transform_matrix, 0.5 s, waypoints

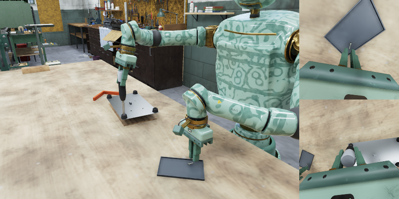R 636 -201 971, 27 0 -96, 0 -100 0, 31. L 536 173 792, 0 0 -100, -1 -100 0, 9. Base. Camera 958 655 1251, -44 -82 -37, -88 48 -2
right matrix: 0.963 -0.001 0.268 0.636 -0.001 -1.000 0.001 -0.201 0.268 -0.001 -0.963 0.971; gripper: 0.031
left matrix: 1.000 -0.013 -0.005 0.536 -0.013 -1.000 0.003 0.173 -0.005 -0.003 -1.000 0.792; gripper: 0.009
base: 0.000 0.000 0.000

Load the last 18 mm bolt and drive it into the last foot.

right matrix: 0.967 0.001 0.254 0.636 0.000 -1.000 0.004 -0.201 0.254 -0.004 -0.967 0.967; gripper: 0.000
left matrix: 1.000 -0.012 -0.002 0.543 -0.012 -1.000 0.004 0.173 -0.002 -0.004 -1.000 0.780
